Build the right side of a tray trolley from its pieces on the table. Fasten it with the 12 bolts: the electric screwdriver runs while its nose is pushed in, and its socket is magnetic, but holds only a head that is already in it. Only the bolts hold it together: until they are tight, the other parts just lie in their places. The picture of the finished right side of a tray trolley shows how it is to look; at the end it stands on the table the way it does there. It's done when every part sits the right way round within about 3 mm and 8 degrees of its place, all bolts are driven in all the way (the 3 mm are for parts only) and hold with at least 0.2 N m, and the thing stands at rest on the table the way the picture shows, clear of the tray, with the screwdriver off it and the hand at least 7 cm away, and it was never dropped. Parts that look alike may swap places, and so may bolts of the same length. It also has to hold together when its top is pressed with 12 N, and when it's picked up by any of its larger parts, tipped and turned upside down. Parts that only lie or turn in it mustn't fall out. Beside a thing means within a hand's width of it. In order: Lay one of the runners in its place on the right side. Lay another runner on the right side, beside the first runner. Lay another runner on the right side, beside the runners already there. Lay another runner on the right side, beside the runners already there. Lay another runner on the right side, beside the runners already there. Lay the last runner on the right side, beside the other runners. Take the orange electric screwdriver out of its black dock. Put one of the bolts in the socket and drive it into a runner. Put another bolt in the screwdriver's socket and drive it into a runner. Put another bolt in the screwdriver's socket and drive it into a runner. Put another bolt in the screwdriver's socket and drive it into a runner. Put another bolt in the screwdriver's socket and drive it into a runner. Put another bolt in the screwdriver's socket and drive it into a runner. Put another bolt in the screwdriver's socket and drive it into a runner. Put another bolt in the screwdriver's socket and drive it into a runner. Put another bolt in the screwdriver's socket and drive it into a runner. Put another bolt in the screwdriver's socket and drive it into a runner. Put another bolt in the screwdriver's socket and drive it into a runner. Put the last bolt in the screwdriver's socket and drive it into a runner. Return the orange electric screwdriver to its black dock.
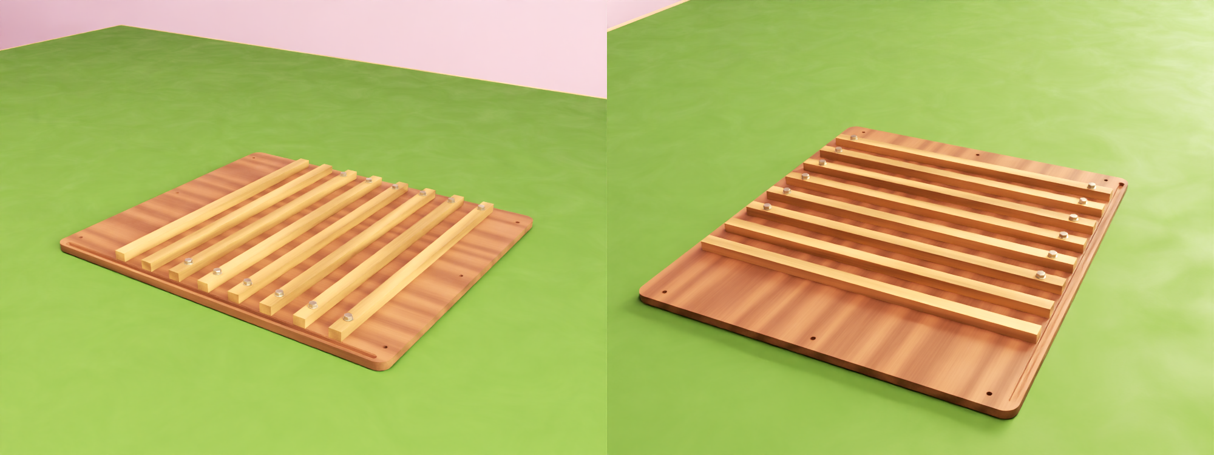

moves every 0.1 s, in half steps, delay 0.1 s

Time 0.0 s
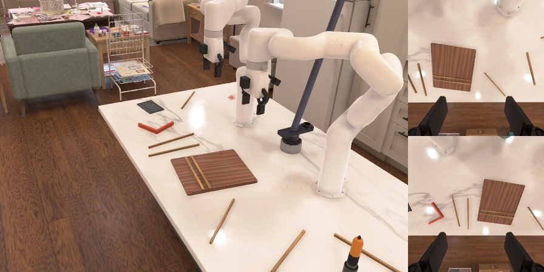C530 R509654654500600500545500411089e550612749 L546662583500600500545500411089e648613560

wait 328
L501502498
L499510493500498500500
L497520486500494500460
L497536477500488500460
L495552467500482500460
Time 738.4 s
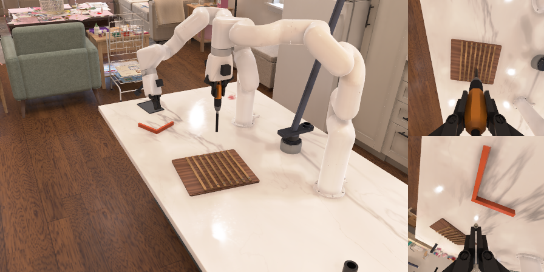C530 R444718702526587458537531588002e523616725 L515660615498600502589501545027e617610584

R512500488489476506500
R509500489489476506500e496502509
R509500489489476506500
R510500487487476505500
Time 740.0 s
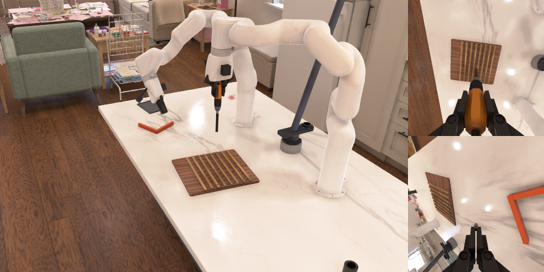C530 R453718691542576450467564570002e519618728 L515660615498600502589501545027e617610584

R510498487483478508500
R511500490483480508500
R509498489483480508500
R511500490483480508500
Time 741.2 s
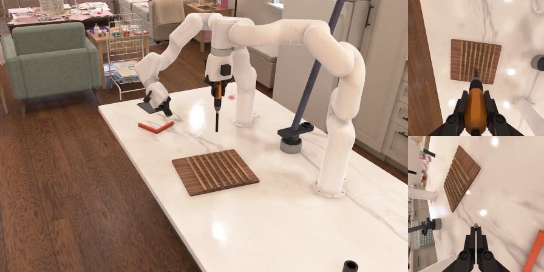C530 R459718684552565444433572520002e516620729 L515660615498600502589501545027e617610584

R510502487481482509500
R510500487481482509500
R510498487482482512500
R511500490481484509500
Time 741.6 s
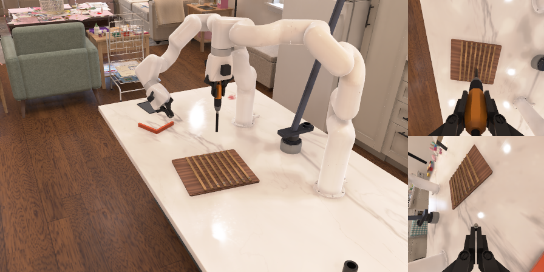C530 R462718681556560443426567498002e514621730 L515660615498600502589501545027e617610584

R512500488481484509500
R509502489481484509500
R510500487480484511500
R509500489480484511500
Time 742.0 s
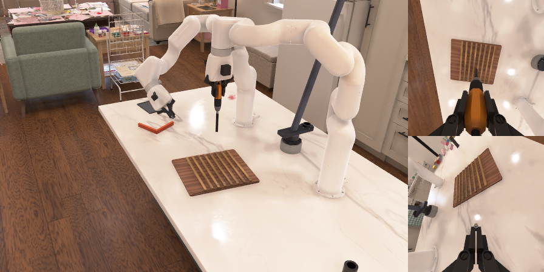C530 R464718679559556441422559479002e513622730 L515660615498600502589501545027e617610584

R509498489480484511500
R512500488479484508500
R508500492482488507500
R503500497
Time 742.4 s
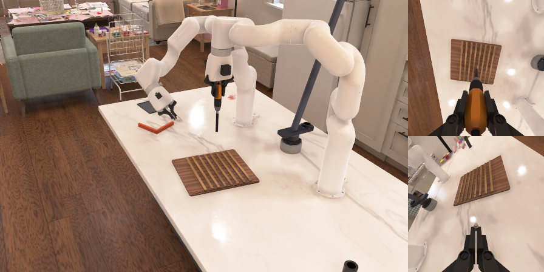C530 R466718676561552440422550464002e512623731 L515660615498600502589501545027e617610584

hold
R500500500
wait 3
R500500500499498502500
R504500495491494505500
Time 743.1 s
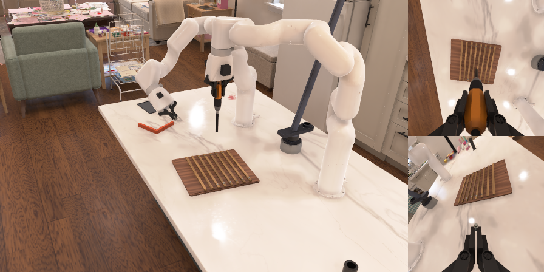C530 R467718676562551440422547459002e511623731 L515660615498600502589501545027e617610584

R508498491483488510500
R511500490478486510500
R509500489478486510500
R511502490478488510500
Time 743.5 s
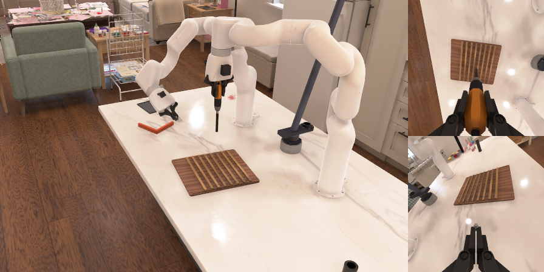C530 R468718674564547439423536448002e510624732 L515660615498600502589501545027e617610584

R512500488478488510500
R511500490478488510500
R510500487478488510500
R511500485480488511500
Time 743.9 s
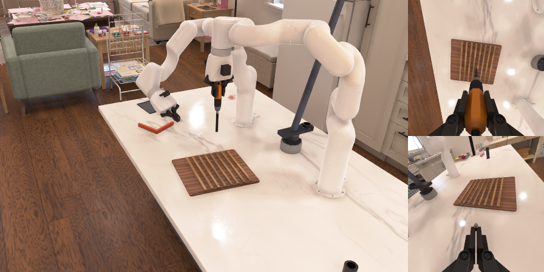C530 R470718672566543438426523437002e509625733 L515660615498600502589501545027e617610584

R513502484481490509500
R520500480483490510500
R527500479486492507500
R532498472489496506500
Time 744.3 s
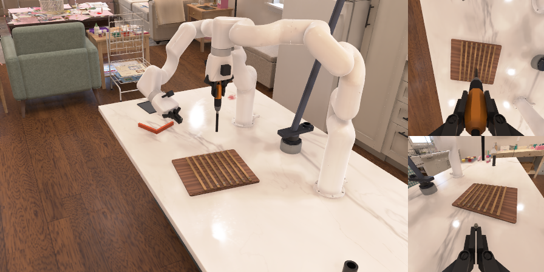C530 R474719669568539437430507429002e508626733 L515660615498600502589501545027e617610584

R538500468492498503500
R543500462497498503500
R547500457
R548500455
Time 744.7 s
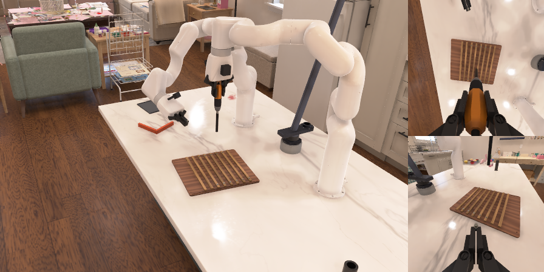C530 R481718662568537437432501427002e511624731 L515660615498600502589501545027e617610584

R548498455
R544498458
R535498465
R530498472
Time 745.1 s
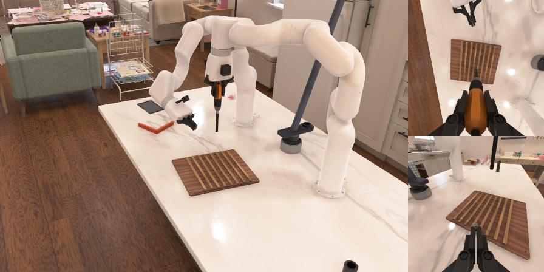C530 R491718652568537437432501427002e515620728 L515660615498600502589501545027e617610584

R523498477
R515500485
R510502491
hold
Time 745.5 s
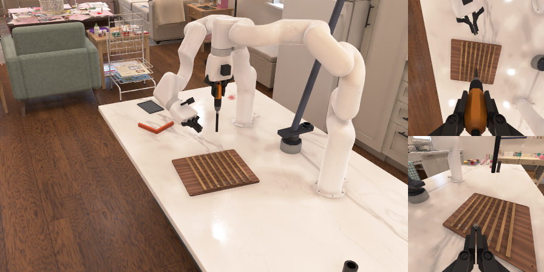C530 R496718647568537437432501427002e518619726 L515660615498600502589501545027e617610584

R503500499
hold
hold
hold
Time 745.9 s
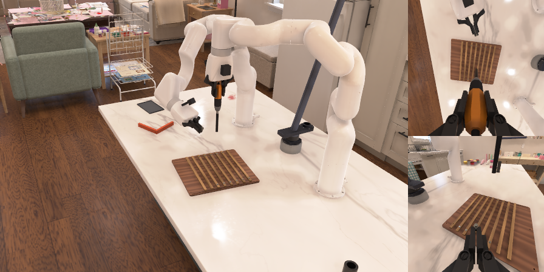C530 R497718647568537437432501427002e518619726 L515660615498600502589501545027e617610584

hold
L493500510
L487502525
L477504547
L469502567
L461504579
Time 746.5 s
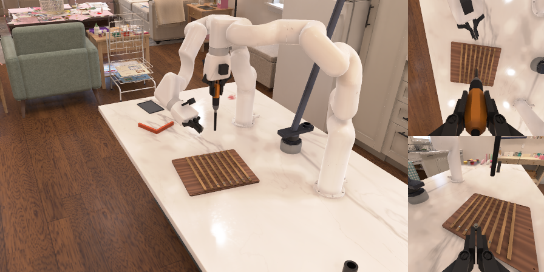C530 R497718647568537437432501427002e518619726 L512660620498600502589501545027e613611585

L458506586e435528539
L459508574
L464512567
L477514547
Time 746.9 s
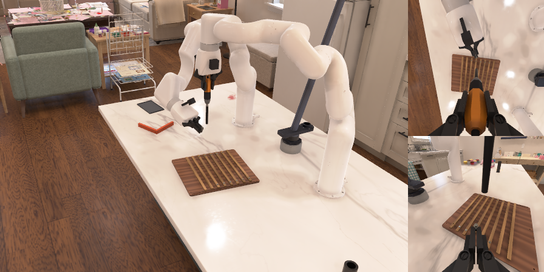C530 R497718647568537437432501427002e518619726 L503662637498600502589501545027e599617592

L488510528
L494504513
hold
L500500500
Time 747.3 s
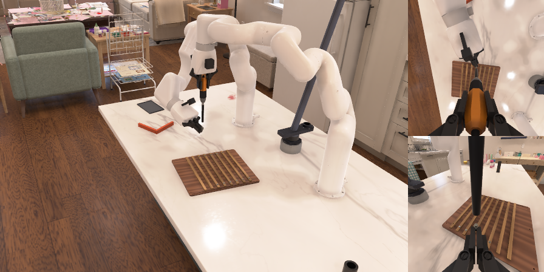C530 R497718647568537437432501427002e518619726 L500665644498600502589501545027e594620596

hold
hold
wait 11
L500504500
L498512499
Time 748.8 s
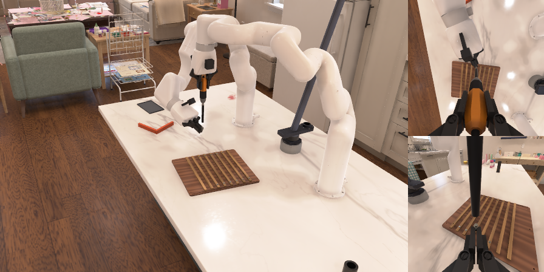C530 R497718647568537437432501427002e518619726 L500665644498600502589501545027e594620596

L498518499
L497520501
L499518502
L501512503
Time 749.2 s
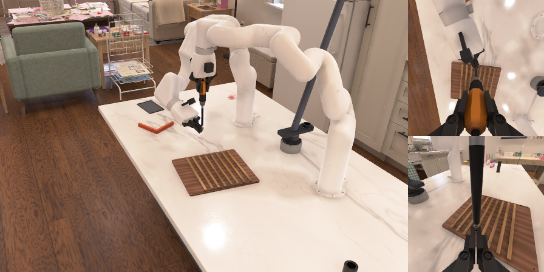C530 R497718647568537437432501427002e518619726 L499669644498600502589501545027e595620595

L502506501
L500502500
L500502500
R500498500 L500504500500496500500
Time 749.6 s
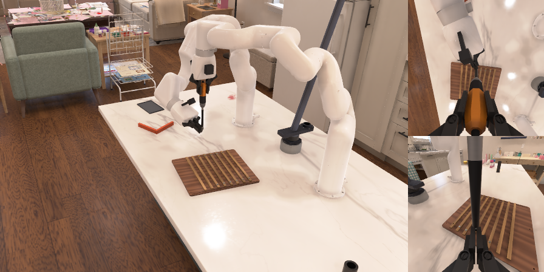C530 R497718647568537437432501427002e518619726 L500670645498600502589501545027e595620595

L500504500500474500500
R500498500498500499500 L499504502500446500500
L500504500500424500500
R498498499 L500504500500412500500
